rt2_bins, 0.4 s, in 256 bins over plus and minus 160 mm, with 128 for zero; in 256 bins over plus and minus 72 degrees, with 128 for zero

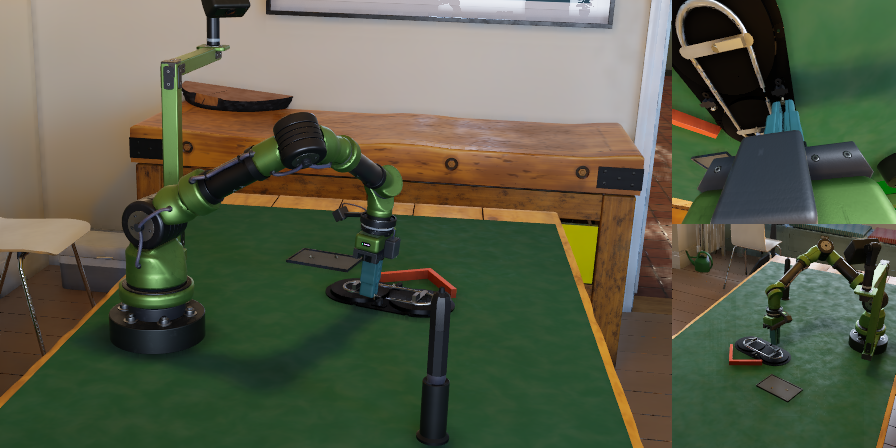R 361 214 797, -9 3 -100, -31 -95 0, 6. Camera 495 -1532 1449, -11 95 -29, 99 12 3

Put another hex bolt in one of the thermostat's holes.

0 127 129 126 128 128 128 255
